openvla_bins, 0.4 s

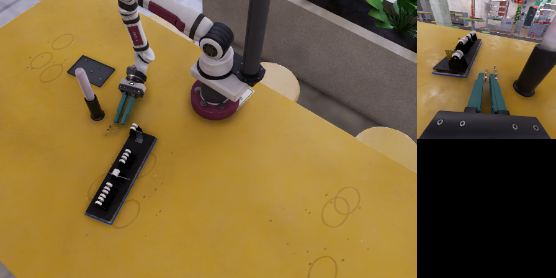R -296 -64 1321, -30 93 -20, -95 -27 16, 13. Camera 1875, 0 -52 -85

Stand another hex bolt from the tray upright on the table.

131 108 114 133 113 123 42
